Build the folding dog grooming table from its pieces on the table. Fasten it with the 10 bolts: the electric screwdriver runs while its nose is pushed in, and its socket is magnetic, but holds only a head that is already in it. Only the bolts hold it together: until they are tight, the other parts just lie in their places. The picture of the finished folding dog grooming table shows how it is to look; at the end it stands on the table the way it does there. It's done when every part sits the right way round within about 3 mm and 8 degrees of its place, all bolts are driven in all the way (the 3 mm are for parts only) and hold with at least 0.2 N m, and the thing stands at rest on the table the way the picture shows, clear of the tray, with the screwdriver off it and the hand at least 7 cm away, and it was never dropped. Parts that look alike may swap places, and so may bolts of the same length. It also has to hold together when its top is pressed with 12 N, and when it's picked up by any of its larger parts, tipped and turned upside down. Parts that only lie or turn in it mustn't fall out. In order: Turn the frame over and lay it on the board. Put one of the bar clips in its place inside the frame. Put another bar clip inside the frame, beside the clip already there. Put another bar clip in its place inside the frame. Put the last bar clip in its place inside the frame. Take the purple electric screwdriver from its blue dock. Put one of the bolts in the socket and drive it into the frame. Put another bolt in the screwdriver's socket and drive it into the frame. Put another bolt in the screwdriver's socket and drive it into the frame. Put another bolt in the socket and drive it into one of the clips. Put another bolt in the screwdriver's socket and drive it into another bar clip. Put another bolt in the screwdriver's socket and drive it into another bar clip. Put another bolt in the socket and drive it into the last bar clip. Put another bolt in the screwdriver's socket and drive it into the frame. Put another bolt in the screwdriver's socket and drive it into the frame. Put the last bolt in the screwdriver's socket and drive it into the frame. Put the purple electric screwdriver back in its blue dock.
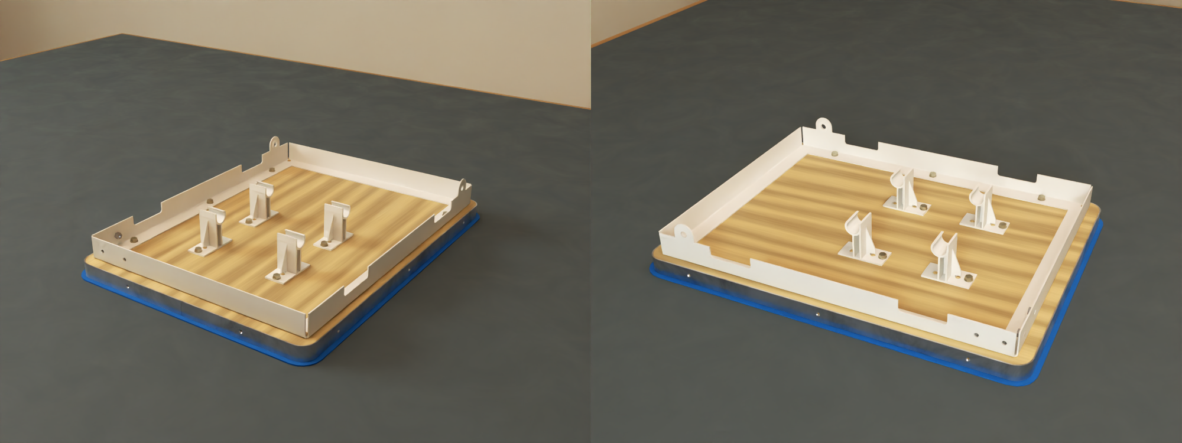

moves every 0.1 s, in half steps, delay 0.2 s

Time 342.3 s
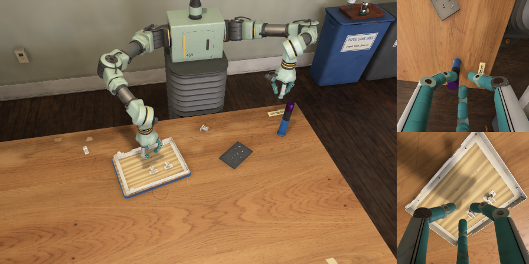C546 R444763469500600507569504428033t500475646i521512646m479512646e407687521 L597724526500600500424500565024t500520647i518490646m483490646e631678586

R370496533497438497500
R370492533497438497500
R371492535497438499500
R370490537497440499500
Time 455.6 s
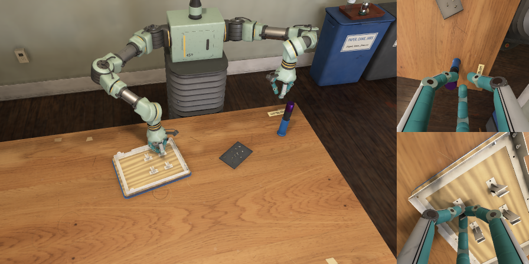C546 R458778482512599492439501420007t500489645i509505643m490507645e397696526 L597725526500600500419500559020t500518646i516491647m485491647e632684584

hold
hold
R499500503
hold
Rm510491493
hold
Ri494497497
Rt500508496
hold
hold
hold
Rm510491493
hold
hold
Rm510490493
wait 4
Ri495498497
hold
Ri495498498m510490493
hold
hold
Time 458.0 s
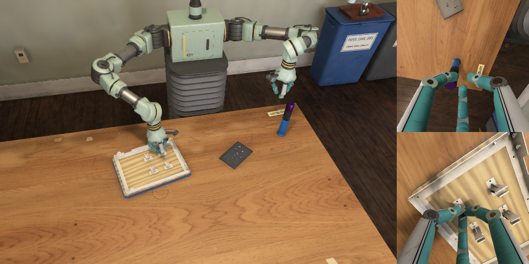C546 R458778482512599492440501420007t500489645i509505644m489506645e397696526 L597725526500600500419500559020t500518646i516491647m485491647e632684584

hold
Rt500508495m510489493
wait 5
Ri496499499
hold
hold
hold
Rm510489492
hold
hold
Rt500509496i497499499
hold
hold
hold
hold
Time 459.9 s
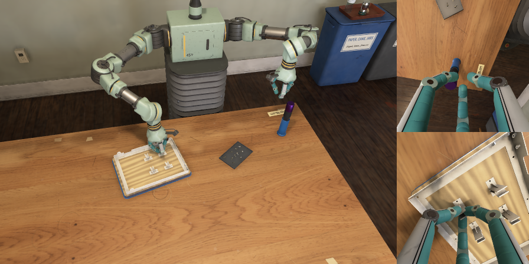C546 R458778482512599492440501420007t500488645i509505644m489506645e397696526 L597725526500600500419500559020t500518646i516491647m485491647e632684584

hold
Ri497500499
hold
Rt499509495
hold
Ri498500500
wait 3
Rm510488492
hold
Rt499509495
Rt499509495
Rt499509495
Rt499509495
Rt499509495
Rt499509495
Rt499509495
Rt499509495
Rt499509495
Rt499509495
Rt499509495
Rt499510495
Rt499510495
Rt499509495
R497498503497498499500t499509495
R498496505495496498500t499509495
R498496505495496498500t499509495
R498498505t499509495
R497500503t499509495i499500500
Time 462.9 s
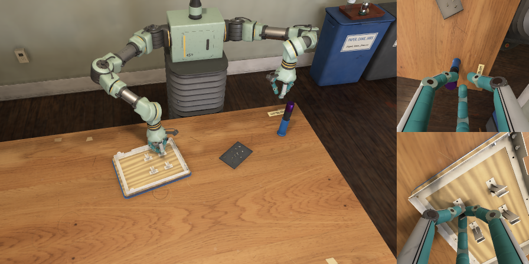C546 R458778482512599491440500420007t500489645i509506644m489506645e396696526 L597725526500600500419500559020t500518646i516491647m485491647e632684584

Rt499509495m510489492
R499502503500500500500t499509495
Rt499509495m511488492
Rt499509495
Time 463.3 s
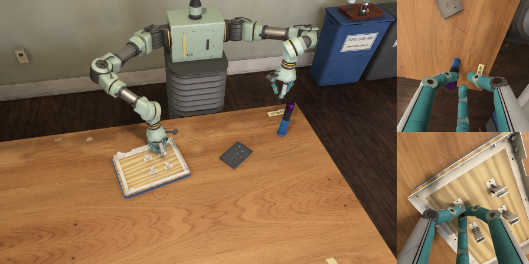C546 R458778482513599489441499419007t500489645i509506644m489506645e395696527 L597725526500600500419500559020t500518646i516491647m485491647e632684585

Rt499509495
Rt499509495
Rt499509495
Rt499509495
Rt499509495
Rt499509495
Rt499509495i499499500m511489491
Rt499509495
Rt499509495
Rt499509495m510489492
Rt499509495
Rt499509495
Rt499509495
Rt499509495
Rt499509495m511489492
Rt499509495
Rt499509495
Rt499509495
Rt499509495
Rt499509495
Rt499509495
Rt499509495
Rt499509495
Rt499509495
Rt499509495
Rt499509495
Rt499509495
Rt499509495
Rt499509495
Rt499509495
Rt499509495
Rt499509495
Rt499509495
Rt499509495
Rt499509495
Rt499509495
Rt499509495
Rt499509495
Rt499509495
Rt499509495
Rt499509495
Rt499509495
Rt499509495
Rt499509495
Rt499509495
Rt499509495
Rt499509495
Rt499509495
Rt499509495
Rt499509495
Rt499509495
Rt499509495
Rt499509495
Rt499509495
Rt499509495
Rt499509495
Rt499509495
Rt499509495
Rt499509495
Rt499509495
Rt499509495
Rt499509495
Rt499509495
Rt499509495
Rt499509495
Rt499509495
Rt499509495
Rt499509495
Rt499509495i500499500
Rt499509495
Rt499509495
Rt499509496
Rt499509496
Rt499509496
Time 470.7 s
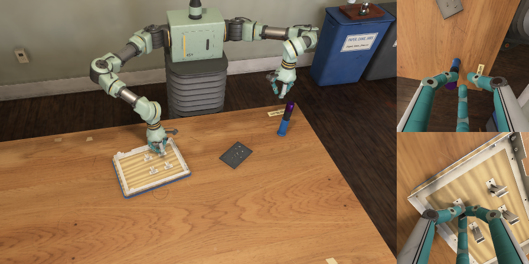C546 R458778482513599489441499419007t500488645i509506644m489506645e395697527 L597725526500600500419500559020t500518646i516491647m485491647e632684584

Rt499509495
Rt499509495
Rt499509495
Rt499509495
Rt499509495
Rt499509495
Rt499509495
Rt499509495
Rt499509496
Rt499509496
Rt499509496
Rt499509495
Rt499509495i499499500
Rt499509495
Rt499509495
Rt499509495
Rt499509495
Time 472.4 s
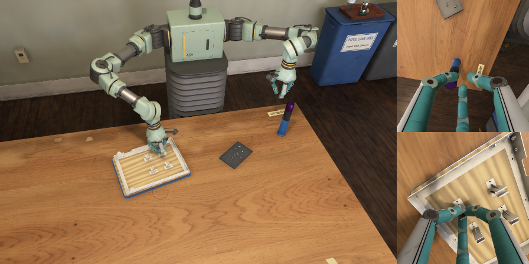C546 R458778482513599489441499419007t500489645i509506644m489506645e395697527 L597725526500600500419500559020t500518646i516491647m485491647e632684584

Rt499509495
Rt499509495
Rt499509495
Rt499509495
Rt499509495
Rt499509495
Rt499509495
Rt499509495
Rt499509495
Rt499509495
Rt499509495
Rt499509495
Rt499509496
Rt499509496
Rt499509495
Rt499509495
Rt499509495
Rt499509495
Rt499509495
Rt499509495
Rt499509495
Rt499509495
Rt499509495
Rt499509495
Rt499509495
Rt499509495
Rt499509495
Rt499509495
Rt499509496
Rt499509496
Rt499509495
Rt499509495
Rt499509495
Rt499509495
Rt499509495
Rt499509495
Rt499509495
Rt499509495
Rt499509495
Rt499509495
Rt499509495
Rt499509495
Rt499509495
Rt499509495
Rt499509495
Rt499509495
Rt499509496
Rt499509496
Rt499509495
Rt499509495
Rt499509495
Rt499509495
Rt499509495
Rt499509495
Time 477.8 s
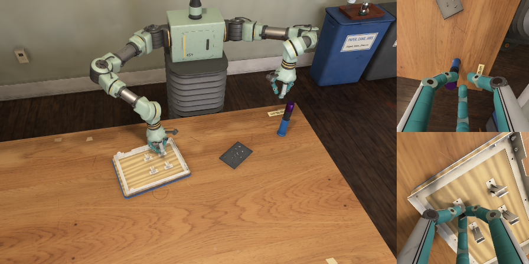C546 R458778482513599489441499419007t500489645i509506644m489506645e395697527 L597725526500600500419500559020t500518646i516491647m485491647e632684584

Rt499509495
Rt499509495
Rt499509495
Rt499509495
Rt499509495
Rt499509495
Rt499509495
Rt499509495
Rt499509495
Rt499509495
Rt499509495
Rt499509495
Rt499509495
Rt499509496
Rt499509496
Rt499509495
Rt499509495
Rt499509495
Rt499509495
Rt499509495
Rt499509495
Rt499509495
Rt499509495
Rt499509495
Rt499509495
Rt499509495
Rt499509495
Rt499509495
Rt499509495
Rt499509495
Rt499509495
Rt499509495
Rt499509495
Rt499509495
Rt499509495
Rt499509495
Rt499509495
Rt499509495
Rt499509495
Rt499509495
Rt499509495
Rt499509495
Rt499509495
Rt499509495
Rt499509495
Rt499509495
Rt499509495
Rt499509495
Rt499509495
Rt499509495
Rt499509495
Rt499509495
Rt499509495
Rt499509495
Rt499509495
Rt499509495
Rt499509495
Rt499509495
Rt499509495
Rt499509495
Rt499509495
Rt499509495
Rt499509495
Rt499509495
Rt499509495
Rt499509495
Rt499509495
Rt499509495
Rt499509495
Rt499509495
Rt499509495
Rt499509495
Rt499509495
Rt499509495
Rt499509495
Rt499509495
Rt499509495
Rt499509495
Rt499509495
Rt499509495
Rt499509495
Rt499509495
Rt499509495
R498500505t499509495
Rt499506497m507493495
Rt500501499i499500500m502498499
Rt500499500i501501500m499500500
R499500503t500498500i502501500m498501500
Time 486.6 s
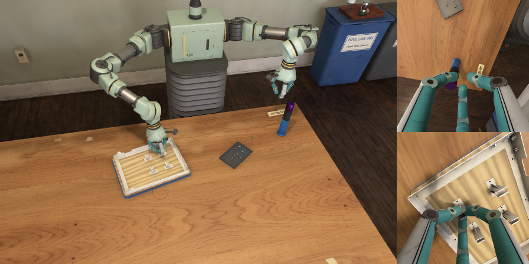C546 R458778482513599489441499419007t500488645i510506644m489506645e395697527 L597725526500600500419500559020t500518646i516491647m485491647e632684584

Rt500497500i503501500m497501500
Rm498501500
Rt500494500i506503501m495503500
Rt500493501i508505502m495503501
